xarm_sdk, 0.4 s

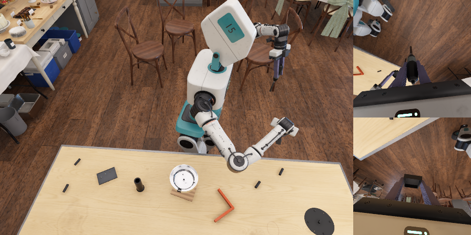R 506 -57 974, 20 58 -79, -95 32 0, 57. L 414 209 1150, 25 -17 -95, 57 82 0, 30. Base. Camera 193 -967 2026, -23 59 -77, 95 32 -3
right.set_servo_cartesian([506.5, -57.0, 974.0, -180.0, 37.8, -108.8])
right.set_gripper_position(380)
left.set_servo_cartesian([413.6, 209.3, 1150.0, -180.0, 17.6, 145.1])
left.set_gripper_position(197)
base.move(0.0, 0.0, 0.0)

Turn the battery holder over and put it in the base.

right.set_servo_cartesian([509.2, -35.4, 973.8, -179.8, 37.5, -106.4])
right.set_gripper_position(360)
left.set_servo_cartesian([405.8, 227.6, 1150.5, -179.7, 17.9, 147.5])
left.set_gripper_position(0)
base.move(-61.4, 3.3, -5.3)
